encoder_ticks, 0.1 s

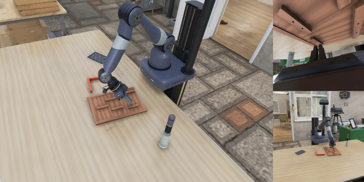R joints -8 57 91 32 67 13, 386 156 813, -51 42 -75, -49 -86 -14, 6. Torso joints 500. Base. Camera 844 817 1641, -44 -59 -68, -84 54 8
1955,2693,3080,2408,2811,2200,6,500,0,0,2048

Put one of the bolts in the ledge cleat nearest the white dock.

1944,2690,3094,2418,2797,2198,0,500,0,0,2048
